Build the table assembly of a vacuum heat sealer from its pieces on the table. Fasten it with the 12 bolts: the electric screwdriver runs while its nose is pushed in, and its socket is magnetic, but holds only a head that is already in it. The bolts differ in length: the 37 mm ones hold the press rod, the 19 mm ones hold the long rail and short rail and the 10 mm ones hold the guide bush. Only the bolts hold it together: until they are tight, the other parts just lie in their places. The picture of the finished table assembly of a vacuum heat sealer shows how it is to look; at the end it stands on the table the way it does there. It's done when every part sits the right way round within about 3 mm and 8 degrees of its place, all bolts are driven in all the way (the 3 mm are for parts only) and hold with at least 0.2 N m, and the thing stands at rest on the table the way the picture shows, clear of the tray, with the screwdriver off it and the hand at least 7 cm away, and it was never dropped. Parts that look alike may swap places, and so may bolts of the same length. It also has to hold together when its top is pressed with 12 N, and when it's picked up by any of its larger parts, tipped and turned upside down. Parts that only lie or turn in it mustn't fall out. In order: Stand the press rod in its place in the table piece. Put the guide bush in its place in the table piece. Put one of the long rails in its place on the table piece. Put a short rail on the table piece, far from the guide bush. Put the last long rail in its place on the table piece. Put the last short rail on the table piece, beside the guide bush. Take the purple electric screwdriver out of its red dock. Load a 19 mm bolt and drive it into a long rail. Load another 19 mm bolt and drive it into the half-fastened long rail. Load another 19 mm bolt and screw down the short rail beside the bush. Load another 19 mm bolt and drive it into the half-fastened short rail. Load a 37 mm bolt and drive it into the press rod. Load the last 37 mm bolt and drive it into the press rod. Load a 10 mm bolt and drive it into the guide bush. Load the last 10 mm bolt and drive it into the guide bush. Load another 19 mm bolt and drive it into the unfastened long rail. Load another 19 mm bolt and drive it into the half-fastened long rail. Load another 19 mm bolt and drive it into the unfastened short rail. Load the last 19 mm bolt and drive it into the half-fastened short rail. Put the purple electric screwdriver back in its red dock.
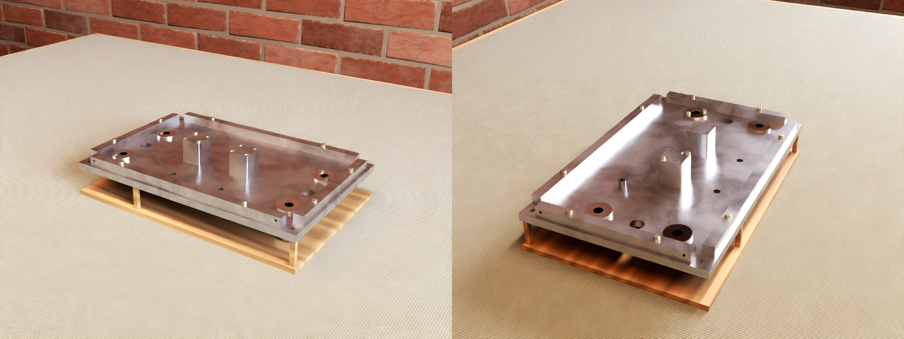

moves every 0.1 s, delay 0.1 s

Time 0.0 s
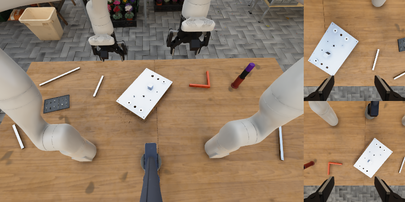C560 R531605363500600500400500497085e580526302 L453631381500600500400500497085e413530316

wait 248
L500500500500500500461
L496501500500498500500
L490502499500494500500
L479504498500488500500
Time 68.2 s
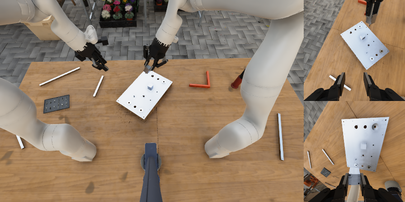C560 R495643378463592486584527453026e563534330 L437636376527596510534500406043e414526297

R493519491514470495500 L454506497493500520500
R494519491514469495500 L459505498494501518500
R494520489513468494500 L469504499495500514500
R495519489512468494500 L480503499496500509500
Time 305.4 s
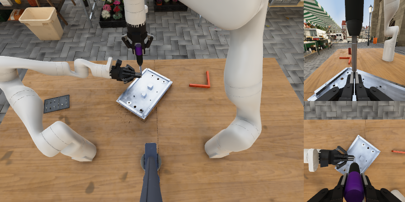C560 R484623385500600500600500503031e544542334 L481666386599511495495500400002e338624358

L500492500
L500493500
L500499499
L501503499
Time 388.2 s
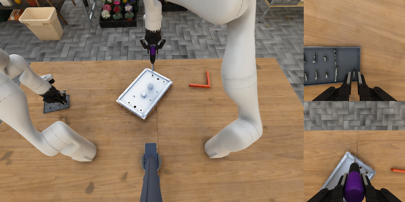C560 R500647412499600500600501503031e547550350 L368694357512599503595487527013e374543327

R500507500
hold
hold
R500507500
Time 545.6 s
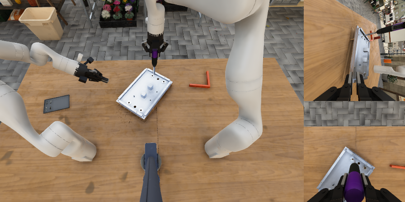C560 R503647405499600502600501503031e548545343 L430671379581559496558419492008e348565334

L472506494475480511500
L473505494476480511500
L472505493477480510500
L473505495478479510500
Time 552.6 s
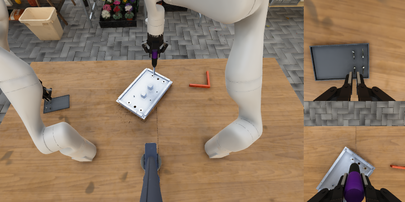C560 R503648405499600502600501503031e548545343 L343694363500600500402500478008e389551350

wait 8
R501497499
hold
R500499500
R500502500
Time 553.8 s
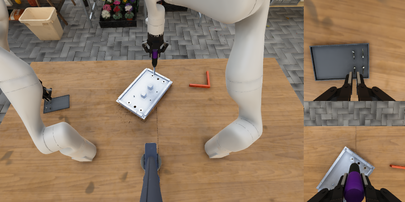C560 R503647405499600502600501503031e549544343 L343694363500600500402500478008e389551350

R500502500
R500502499
R500503500
R500503500
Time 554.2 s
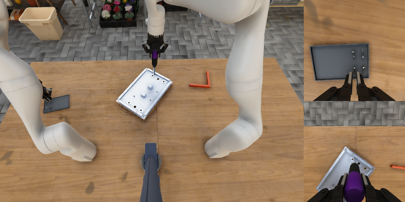C560 R503648405499600502600501503031e549544343 L343694363500600500402500478008e389551350

R500501500
R500501500
R500501500
R500501500
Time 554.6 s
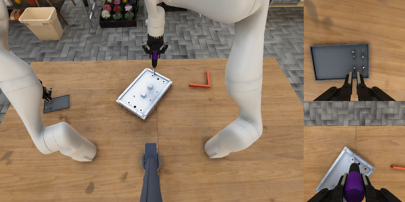C560 R503649405499600502600501503031e548545343 L343694363500600500402500478008e389551350

hold
hold
hold
R500499500
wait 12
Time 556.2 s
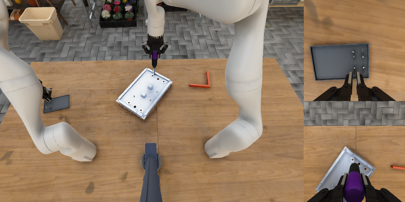C560 R503649405499600502600501503031e548545344 L343694363500600500402500478008e389551350

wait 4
R500501499
R500503499
R500504499
R500505500
R500506500
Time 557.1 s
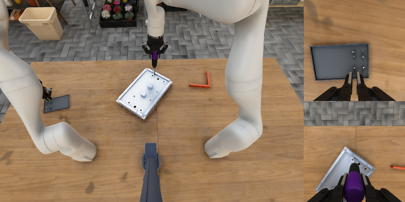C560 R503649405499600502600501503031e548545343 L343694363500600500402500478008e389551350

R500506500
R500506499
R500506499
R500506499
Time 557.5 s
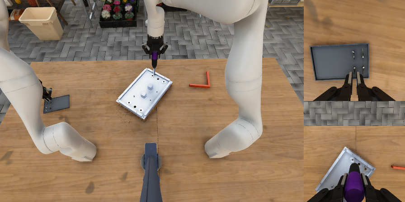C560 R503650405499600502600501503031e548545344 L343694363500600500402500478008e389551350

hold
hold
hold
hold
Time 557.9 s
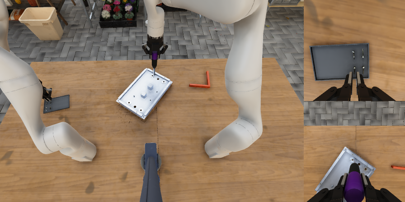C560 R503650405499600502600501503031e548545344 L343694363500600500402500478008e389551350

hold
R500506500
hold
R500507500
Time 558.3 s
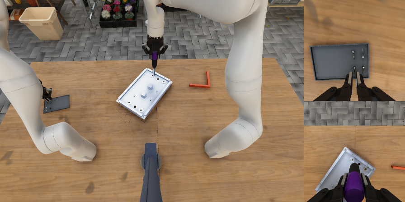C560 R503650405499600502600500503031e548545344 L343694363500600500402500478008e389551350

hold
hold
R500506499
hold
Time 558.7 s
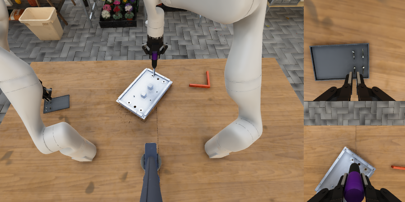C560 R503650405499600502600500503031e548545344 L343694363500600500402500478008e389551350

hold
hold
hold
hold
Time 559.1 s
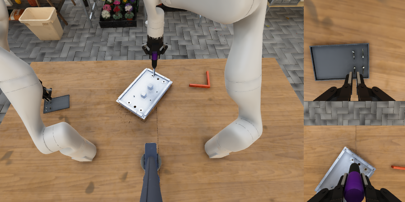C560 R503651405499600502600500503031e548545344 L343694363500600500402500478008e389551350

hold
hold
hold
R500506499
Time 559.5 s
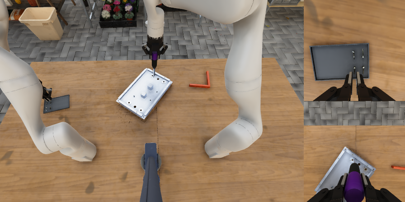C560 R503651405499600502600500503031e548545344 L343694363500600500402500478008e389551350

hold
hold
hold
R501506500
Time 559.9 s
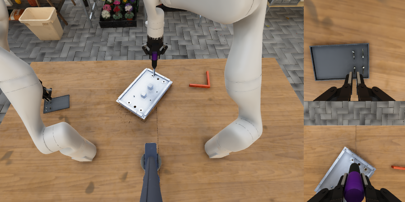C560 R502651405500600502600500503031e548545344 L343694363500600500402500478008e389551350

hold
hold
R500506499
hold
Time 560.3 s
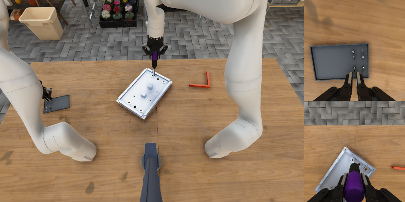C560 R503651405499600502600501503031e548545344 L343694363500600500402500478008e389551350

hold
hold
hold
R500507500
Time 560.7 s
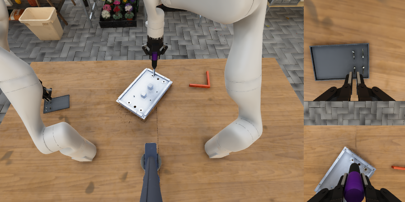C560 R503651405499600502600501503031e548545344 L343694363500600500402500478008e389551350

hold
hold
hold
hold
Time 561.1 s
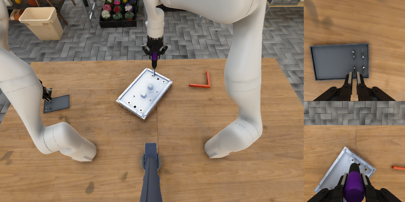C560 R502651405499600502600500503031e548545344 L343694363500600500402500478008e389551350

hold
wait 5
L500501500
L500504500500499500500
L500508501
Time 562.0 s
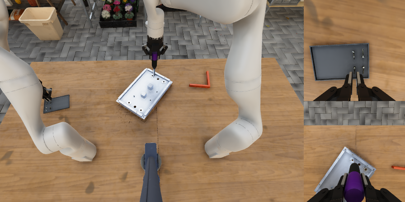C560 R503651405499600502600500503031e548545344 L343694363500600500402500478008e388551350

L500510501500499500500
L499509501
L499507499
L500505499
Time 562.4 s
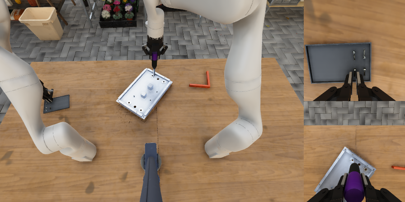C560 R503651405499600502600500503031e548545344 L343698363500600500403500477008e386553352

R500507499
L500502500500500500495
hold
hold
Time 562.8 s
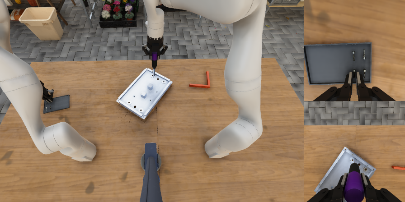C560 R502651405500600502600500503031e548545344 L343698363500600500403500477003e386553352

L501502500500500500494
hold
hold
hold
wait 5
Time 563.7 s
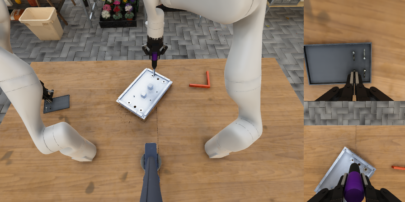C560 R502651405500600502600500503031e548545344 L343698363500600500403500477001e386553352

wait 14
R501506499
R501504499
R501502499
R501501500
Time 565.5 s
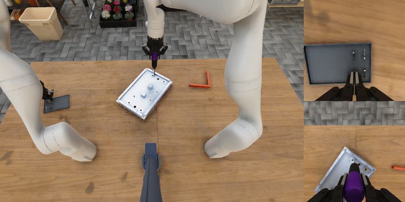C560 R503651405499600502600501503031e548545344 L343698363500600500403500477001e386553352

R501500500
R500500500
R500500499
hold
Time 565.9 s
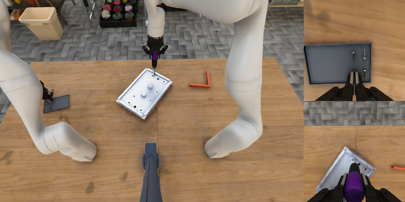C560 R503650405499600502600501503031e548545344 L343698363500600500403500477001e386553352

hold
R500500500
hold
hold
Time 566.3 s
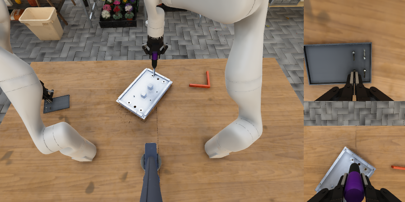C560 R503650405499600502600501503031e548545344 L343698363500600500403500477001e386553352

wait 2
R500502500
R500504500
R500505500
R500506499
hold
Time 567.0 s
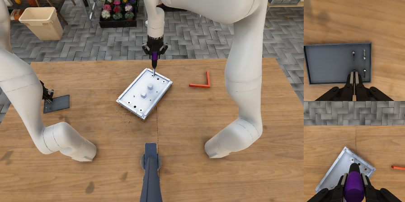C560 R503651405499600502600501503031e548545344 L343698363500600500403500477001e386553352

R500505500
R500505500499501500500
R500506500
R500506499
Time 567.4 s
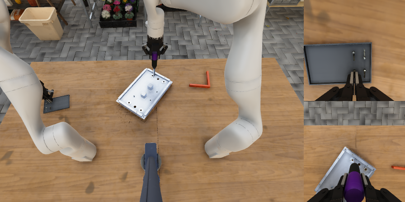C560 R503651405499600502600501503031e548545344 L343698363500600500403500477001e386553352

hold
R500506499
hold
hold
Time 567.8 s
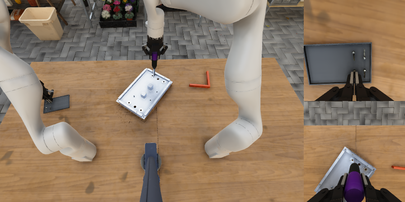C560 R502651405499600502600501503031e548545344 L343698363500600500403500477001e386553352

hold
hold
R500506499
R500507499
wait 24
L500501500
R500504500 L500497499
R501501500 L501491499
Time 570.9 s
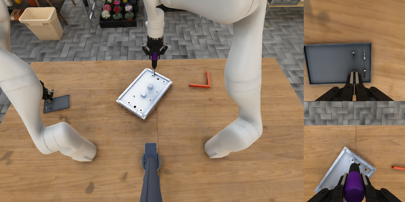C560 R502651405499600502600500503031e548545344 L343698363500600500403500477001e386553352

R501495499 L503483501500503499500
R500488498 L506478502500507498500
R497479497 L511479502500514496500
R493468494 L518483503500520494500
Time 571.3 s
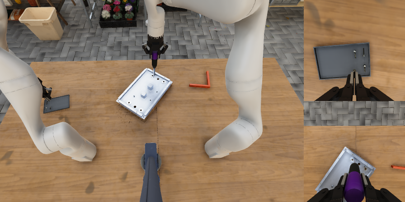C560 R502647404499600502600501503031e548544343 L346690363503600500401503487002e390548347

R487465488 L524490504501527492500
R481466481 L528493505502531491500
R474467475 L530496505503532490500
R471471471 L529496506505532490500
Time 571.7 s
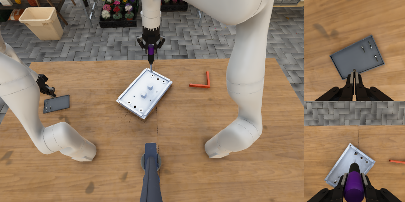C560 R495633397499600502600501503031e547542337 L357686365515599499406515530002e388546343

R473476471 L528497505506531490500
R478481476 L528497505507530490500
R484487484 L528496505507530490500
R489490490 L527496504508529490500
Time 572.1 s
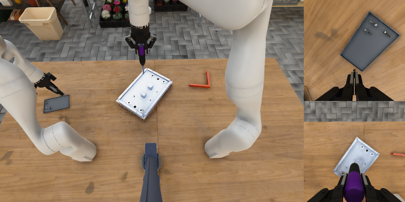C560 R485625387499600502600501503031e544541332 L369685367528596498431522570002e383545339

R495494495 L526496505510529490500
R498498497 L527496505511528490500
R499499499 L527495505511528490500
L527495504512527490500
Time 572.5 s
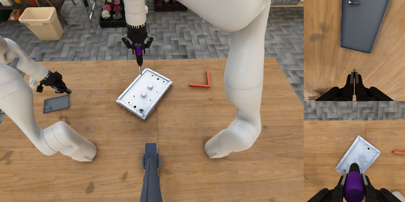C560 R484623385499600502600501503031e543541332 L380683369541591497470516594002e378546337

L526495505513526490500e481505493
L527496505514526490500
L527496505515526490500
L527496505515525489500
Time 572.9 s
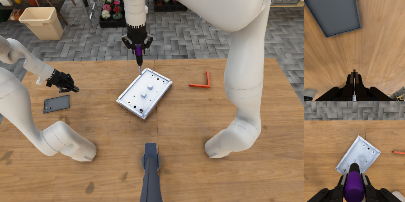C560 R484623385499600502600501503031e543541332 L392681371552585497509498600002e371548335

L527495506516524489500
L527496506517524490500
L527496505518523490500
L527496504519523490500
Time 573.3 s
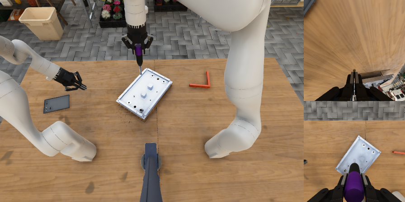C560 R484623385499600502600501503031e543541332 L403679374563578496541471586002e364552334

L527496504520522489500
L527495505520522489500
L527495505521521489500
L527495506522521489500
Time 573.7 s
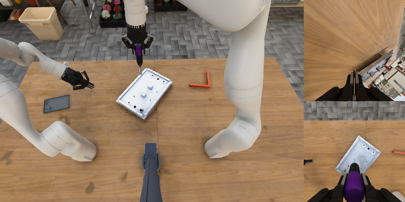C560 R484623385499600502600501503031e543541332 L415677376572569495559442556002e356558334

L527496505523520489500
L528496505524519489500
L528496505525518489500
L529496505526518489500
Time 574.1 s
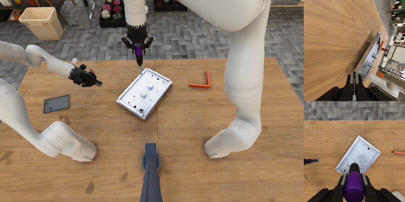C560 R484623385499600502600501503031e543541332 L426676378581559495559420514002e346568335

L528495505526517488500
L529495504527517488500e473539503
L528495505528515488500
L529495504529515488500
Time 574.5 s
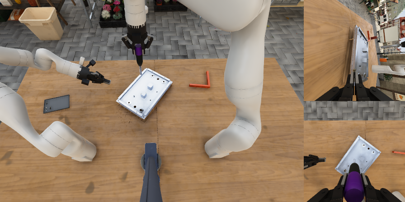C560 R484623385499600502600501503031e543541332 L439674380589546495542416467002e336583337

L528495504530513489500
L528495505530512488500
L529495505530511488500
L529495505530511488500
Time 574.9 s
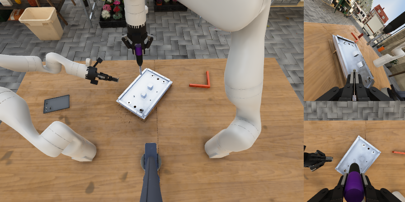C560 R484623385499600502600501503031e543541332 L451672382594533495519435427002e329603340

L529494505531509489500
L528495506531508489500
L528496505530507488500
L528496505528505489500
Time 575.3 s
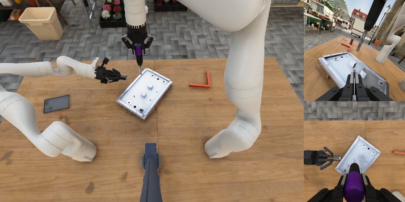C560 R484623385499600502600501503031e543541332 L463670385598520494500473404002e327626344

L530496504523503491500
L531496503517502494500
L528498500510501496500
L524499498
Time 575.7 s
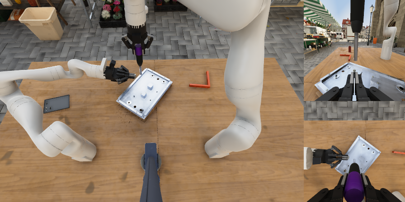C560 R484623385499600502600501503031e543541332 L475669386599511494495499400002e332641350

L518500499501500500500
L511500500
L505501500
L501500499
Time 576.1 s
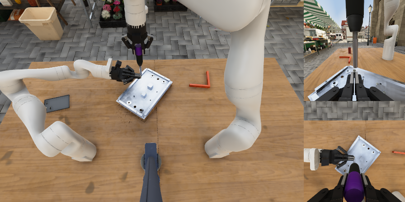C560 R484623385499600502600501503031e543541332 L481669386599511495495500400002e334642353

L500500499
hold
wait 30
L500499500
L500497499
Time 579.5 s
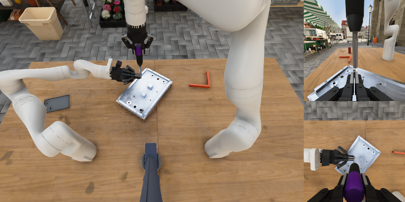C560 R484623385499600502600501503031e543541332 L481669386599511495495500400002e334642353

L500495498
L500494498
L500495500
L500494501
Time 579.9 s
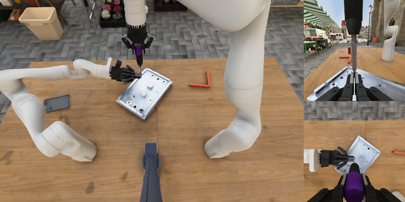C560 R484623385499600502600501503031e543541332 L481667385599511495495500400002e334640353

L500492500
L500490499
hold
L501499500
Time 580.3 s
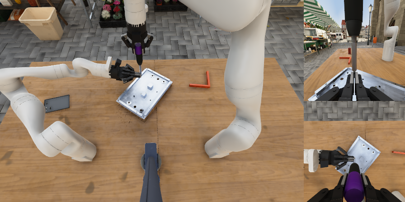C560 R484622385499600502600501503031e543541332 L481665385599512495495500400002e334637353

L501503500
hold
L500500500
hold
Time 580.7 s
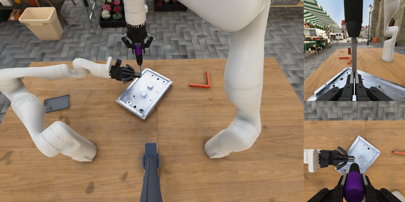C560 R484623385499600502600501503031e543541332 L481666385599512495494500400002e334639353

hold
hold
L500499500500500499500
hold
